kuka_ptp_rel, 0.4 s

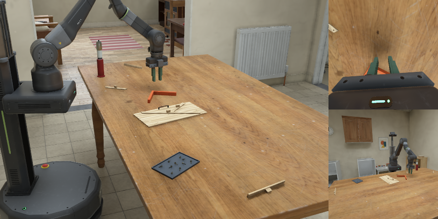R joints -22 53 76 -1 52 -95, 605 146 825, 1 -1 -100, 89 46 0, 28. Torso joints 432. Base. Camera 554 -1679 1420, 5 92 -39, 100 -5 0

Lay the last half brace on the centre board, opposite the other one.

PTP_REL {A1 -1.26, A2 -3.61, A3 4.18, A4 -0.04, A5 -0.40, A6 8.91}
GRIP(44.5)
